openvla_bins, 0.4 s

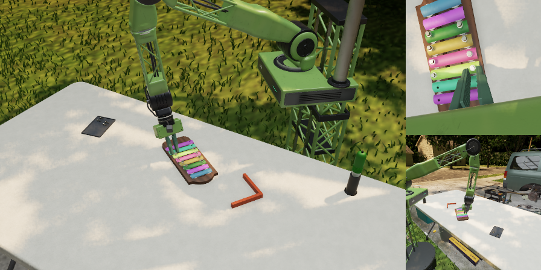R -115 79 1754, 24 94 25, -87 32 -37, 14. Base. Camera 1123, 1 -81 -59

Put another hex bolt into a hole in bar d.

113 105 126 153 135 149 34 128 128 128
